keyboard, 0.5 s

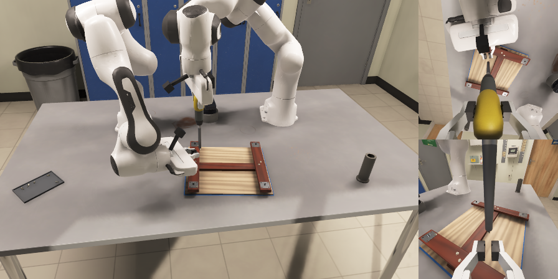R -39 676 938, 87 15 47, 47 0 -88, 8. L -26 475 945, 4 100 2, -33 0 94, 34. Camera 1576, 1 55 84, 100 -2 0

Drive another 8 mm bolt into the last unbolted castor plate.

R> a80 f2 s18 k14 q3 j1 L> d73 f14 s18 x34
